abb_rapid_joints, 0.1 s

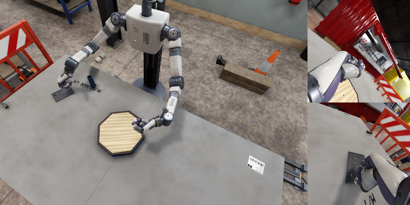R joints 29 40 -17 92 16 -83 65, 619 -422 48, 14 11 -99, 65 -76 1, 0, tips 18 39 106, 19 51 108, 7 45 63, -10 43 56, -22 41 51. L joints 46 24 -13 53 121 -50 -3, 750 217 228, 13 -99 5, -98 -14 -15, 0, tips 37 -65 102, 20 -35 72, 6 -33 72, -9 -28 67, -21 -28 67. Torso joints 630. Base. Camera 1071 446 1048, -51 -17 -84, -38 92 5
T_ROB_R: MoveAbsJ [28.7,39.9,-17.0,92.1,16.2,-83.5,64.8], vmax, fine, tool0;
T_ROB_R: g_MoveTo 0.0;
T_ROB_R: Set_thumb [17.7,38.5,105.9];
T_ROB_R: Set_index [19.2,51.3,107.7];
T_ROB_R: Set_middle [6.9,44.9,62.6];
T_ROB_R: Set_ring [-9.9,43.2,55.7];
T_ROB_R: Set_little [-21.7,41.4,50.8];
T_ROB_L: MoveAbsJ [45.7,24.3,-13.5,53.1,120.8,-49.6,-2.6], vmax, fine, tool0;
T_ROB_L: g_MoveTo 0.0;
T_ROB_L: Set_thumb [36.8,-65.1,102.5];
T_ROB_L: Set_index [19.5,-34.9,72.1];
T_ROB_L: Set_middle [5.6,-33.4,71.9];
T_ROB_L: Set_ring [-8.5,-28.0,67.4];
T_ROB_L: Set_little [-20.7,-27.9,66.9];
Set_torso [630.2];
Set_base [0.0,0.0,0.0];

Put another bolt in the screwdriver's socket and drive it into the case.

T_ROB_R: MoveAbsJ [29.0,41.9,-17.1,93.8,22.7,-80.6,56.8], vmax, fine, tool0;
T_ROB_R: Set_thumb [18.0,42.2,104.2];
T_ROB_R: Set_index [20.2,47.4,105.0];
T_ROB_R: Set_middle [6.9,44.6,63.2];
T_ROB_R: Set_ring [-10.0,43.5,55.6];
T_ROB_R: Set_little [-21.3,41.4,50.7];
T_ROB_L: MoveAbsJ [45.8,24.1,-13.2,51.8,121.0,-50.3,-3.6], vmax, fine, tool0;
T_ROB_L: Set_thumb [34.0,-73.5,97.1];
T_ROB_L: Set_index [20.7,-42.9,54.2];
T_ROB_L: Set_middle [5.5,-44.3,55.9];
T_ROB_L: Set_ring [-10.3,-40.8,52.6];
T_ROB_L: Set_little [-22.1,-40.8,45.8];
Set_base [0.0,-0.1,0.0];
